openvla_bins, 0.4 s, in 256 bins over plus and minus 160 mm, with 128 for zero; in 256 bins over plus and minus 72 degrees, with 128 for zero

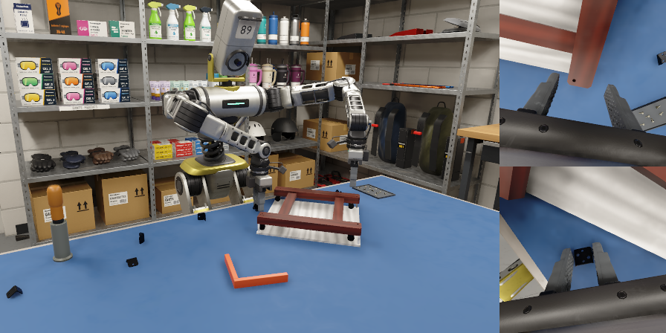R 32 141 1348, -2 96 27, 40 25 -88, 28. L 367 50 1334, -1 96 26, 26 -25 93, 63. Base. Camera 507, 1 -96 -26

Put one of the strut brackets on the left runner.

128 128 128 128 128 128 49 128 128 128 128 128 128 147 128 128 128
